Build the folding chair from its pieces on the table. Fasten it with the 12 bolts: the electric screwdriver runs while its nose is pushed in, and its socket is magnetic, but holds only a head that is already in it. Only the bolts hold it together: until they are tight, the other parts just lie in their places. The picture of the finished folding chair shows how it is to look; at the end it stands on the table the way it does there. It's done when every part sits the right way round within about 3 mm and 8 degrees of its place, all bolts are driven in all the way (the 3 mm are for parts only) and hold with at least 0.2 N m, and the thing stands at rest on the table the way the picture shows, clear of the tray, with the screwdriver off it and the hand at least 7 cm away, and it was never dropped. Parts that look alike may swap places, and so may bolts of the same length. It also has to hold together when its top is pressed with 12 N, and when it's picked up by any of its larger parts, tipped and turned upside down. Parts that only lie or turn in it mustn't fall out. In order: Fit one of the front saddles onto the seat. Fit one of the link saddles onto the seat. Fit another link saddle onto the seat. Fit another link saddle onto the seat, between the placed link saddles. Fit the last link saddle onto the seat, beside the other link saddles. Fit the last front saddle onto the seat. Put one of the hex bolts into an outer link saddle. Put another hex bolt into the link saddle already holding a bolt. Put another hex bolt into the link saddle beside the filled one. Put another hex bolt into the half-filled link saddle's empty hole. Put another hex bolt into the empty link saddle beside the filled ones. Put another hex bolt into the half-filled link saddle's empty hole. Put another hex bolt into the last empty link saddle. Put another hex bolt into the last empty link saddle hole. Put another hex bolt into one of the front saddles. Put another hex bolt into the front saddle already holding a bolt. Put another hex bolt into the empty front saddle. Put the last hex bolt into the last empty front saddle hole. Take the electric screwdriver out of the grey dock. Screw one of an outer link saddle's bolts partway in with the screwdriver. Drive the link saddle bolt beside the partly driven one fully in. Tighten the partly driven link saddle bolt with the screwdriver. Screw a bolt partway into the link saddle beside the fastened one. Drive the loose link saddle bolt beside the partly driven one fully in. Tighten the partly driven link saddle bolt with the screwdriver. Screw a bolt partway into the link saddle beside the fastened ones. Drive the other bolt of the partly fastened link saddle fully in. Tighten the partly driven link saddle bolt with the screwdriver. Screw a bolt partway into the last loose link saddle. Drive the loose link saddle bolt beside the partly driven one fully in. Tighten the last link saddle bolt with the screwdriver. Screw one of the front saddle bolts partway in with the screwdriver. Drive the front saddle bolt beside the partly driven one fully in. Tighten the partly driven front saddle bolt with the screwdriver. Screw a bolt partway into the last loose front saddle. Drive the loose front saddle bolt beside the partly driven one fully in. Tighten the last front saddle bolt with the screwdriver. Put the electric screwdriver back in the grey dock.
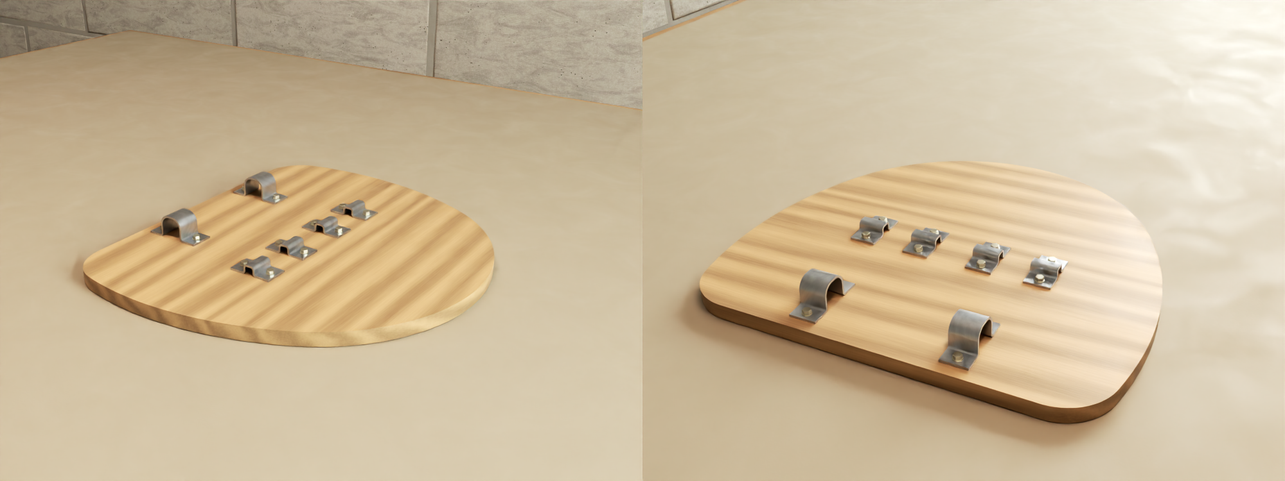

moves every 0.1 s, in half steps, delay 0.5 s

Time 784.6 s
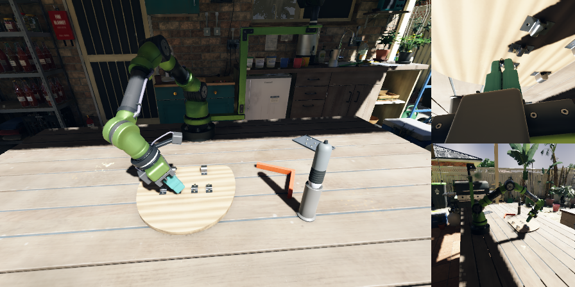C527 R471594364532592523439501579006e457503418

R492508525476436506500
R494512519485454502500
R496514510492474501500
R499512504
R500508500500498500500
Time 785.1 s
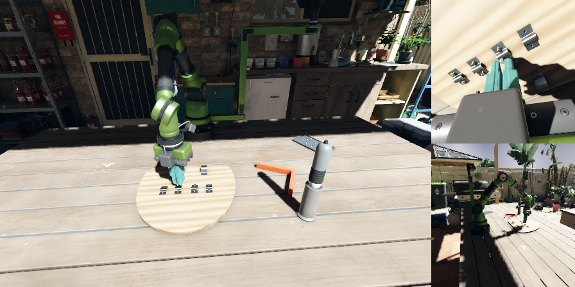C527 R469595372500600502402500520006e463488431

hold
hold
hold
hold
hold
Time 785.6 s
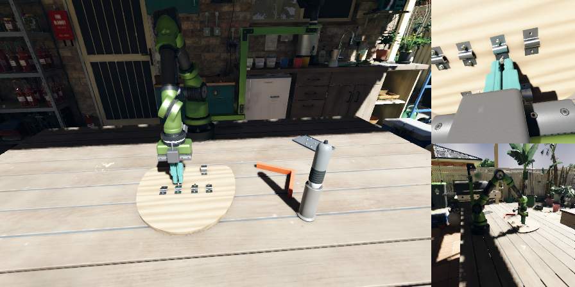C527 R468598375500600494400499496006e462486434

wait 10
R500504503
R500506503
R500508503
R500508500
hold
R500504500
R500502500
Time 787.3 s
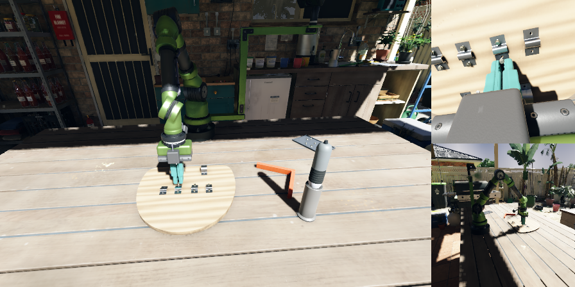C527 R468599375500600494400499497006e462487433

hold
R501502498
hold
R500502497
hold
